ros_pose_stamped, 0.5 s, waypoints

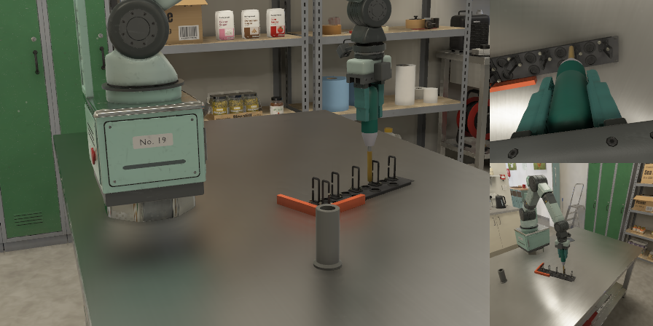R 484 -72 173, 4 2 -100, 92 38 4, 36. Camera -203 -1332 449, 29 92 -26, 95 -31 -3
pose: {position: {x: 0.4840, y: -0.0724, z: 0.1732}, orientation: {x: 0.555, y: 0.831, z: 0.018, w: 0.010}}
gripper: {position: 0.0358}

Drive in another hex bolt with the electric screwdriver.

pose: {position: {x: 0.4821, y: -0.0718, z: 0.1692}, orientation: {x: 0.555, y: 0.831, z: 0.018, w: 0.010}}
gripper: {position: 0.0259}
